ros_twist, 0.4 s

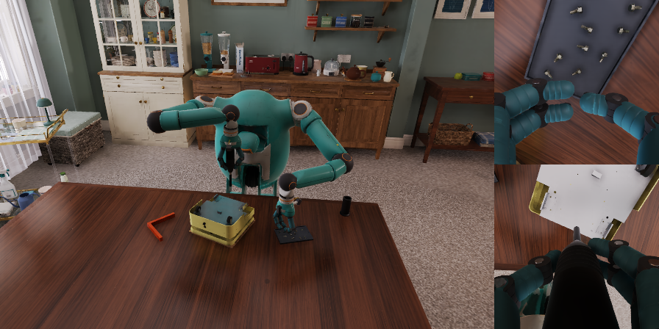R 319 -68 276, 0 -2 -100, 9 -100 2, 23, tips 0 -21 145, 12 19 146, -12 19 146. L 440 172 46, 0 -1 -100, 79 61 0, 5, tips 0 12 130, 12 -10 131, -12 -10 131. Base. Camera 1553 109 922, -89 -8 -46, -9 100 1

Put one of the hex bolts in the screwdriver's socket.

right_twist: {linear: {x: 0.000, y: 0.000, z: 0.000}, angular: {x: 0.00, y: 0.00, z: 0.00}}
right_gripper: {position: 0.008}
right_thumb: {thumb_x: 0.000, thumb_y: 0.000, thumb_z: 0.000}
right_index: {index_x: 0.000, index_y: 0.000, index_z: 0.000}
right_middle: {middle_x: 0.000, middle_y: 0.000, middle_z: 0.000}
left_twist: {linear: {x: -0.004, y: 0.000, z: -0.048}, angular: {x: -0.08, y: 0.01, z: -0.06}}
left_gripper: {position: 0.005}
left_thumb: {thumb_x: 0.000, thumb_y: 0.000, thumb_z: 0.000}
left_index: {index_x: 0.000, index_y: 0.000, index_z: 0.000}
left_middle: {middle_x: 0.000, middle_y: 0.000, middle_z: 0.000}
cmd_vel: {linear: {x: 0.000, y: 0.000}, angular: {z: 0.000}}
